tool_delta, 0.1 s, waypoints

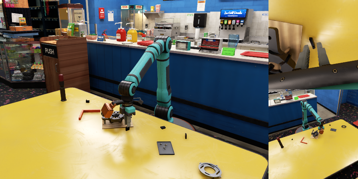R -41 617 1155, 0 100 -1, 51 -1 -86, 20. Base. Camera 1424, 0 33 95, 100 0 0

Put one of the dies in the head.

R499499504500500491500 B501501500
